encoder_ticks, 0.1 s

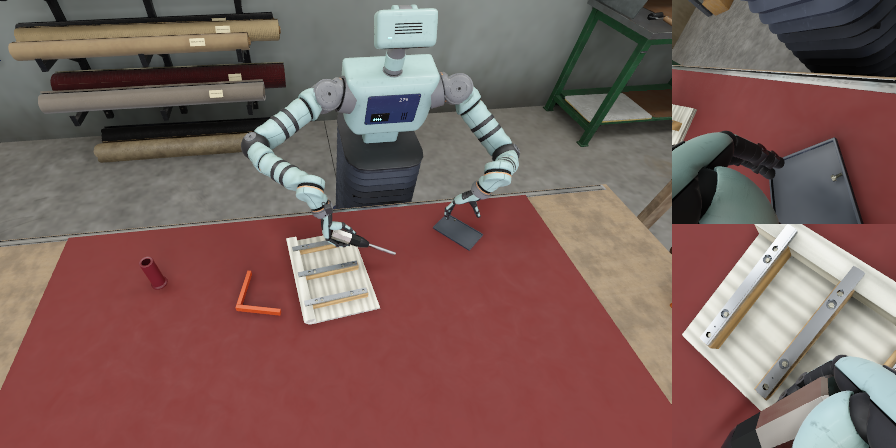R joints 53 69 -38 102 108 -77 149, 561 -217 117, 18 88 -44, 22 -47 -85, 26, tips 11 19 104, 17 58 105, 3 56 105. L joints 45 44 -21 107 122 -127 -18, 465 197 65, 16 20 -97, 34 91 24, 81, tips 13 10 103, 18 -89 104, 3 -90 105. Torso joints 178. Base. Camera 1255 -362 981, -66 10 -75, 13 99 1
2650,2831,1618,3209,3282,1166,3744,26,11,19,104,17,58,105,3,56,105,2559,2547,1813,3262,3436,608,1839,81,13,10,103,18,-89,104,3,-90,105,178,0,0,2048

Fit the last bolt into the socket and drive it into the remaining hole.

2677,2851,1621,3220,3318,1144,3764,11,14,42,98,17,39,98,3,49,102,2559,2546,1813,3262,3435,608,1839,81,13,11,103,17,-89,104,3,-89,106,178,0,0,2048
